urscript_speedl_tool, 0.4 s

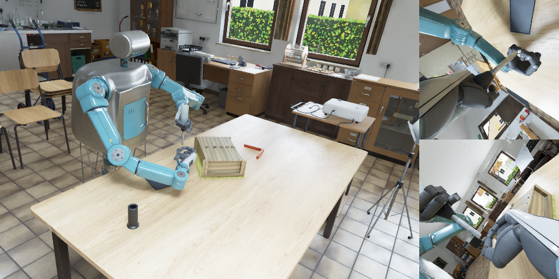R -71 673 1394, -51 -19 84, 86 -3 51, 0, tips 17 39 106, 19 52 108, 7 44 66. L -24 547 1349, 77 28 -58, 64 -27 72, 0, tips 36 -63 103, 20 -35 72, 6 -35 70. Base. Camera 841, 4 40 91, 100 -10 0

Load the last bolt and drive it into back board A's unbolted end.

speedl(in_tool([0.000, 0.000, 0.000, 0.00, 0.00, 0.00]), a=5) # right
rq_move(255) # right
set_thumb([0.000, 0.000, 0.000]) # right
set_index([0.000, 0.000, 0.000]) # right
set_middle([0.000, 0.000, 0.000]) # right
speedl(in_tool([-0.013, 0.005, -0.007, 0.00, 0.00, 0.00]), a=5) # left
rq_move(255) # left
set_thumb([0.000, 0.000, 0.000]) # left
set_index([0.000, 0.000, 0.000]) # left
set_middle([0.000, 0.000, 0.000]) # left
set_base([0.000, 0.000, 0.000])
